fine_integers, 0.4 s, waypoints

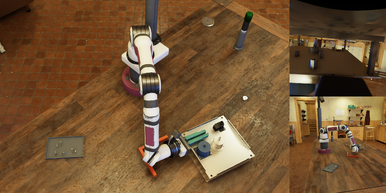R 404 -36 819, 26 95 -15, -96 27 0, 6. Camera 673 -657 1880, -42 44 -79, 70 71 2
40368,-3648,81857,-11031,14485,9477,614

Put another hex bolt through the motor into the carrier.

40362,-3646,82609,-11200,14358,9233,444
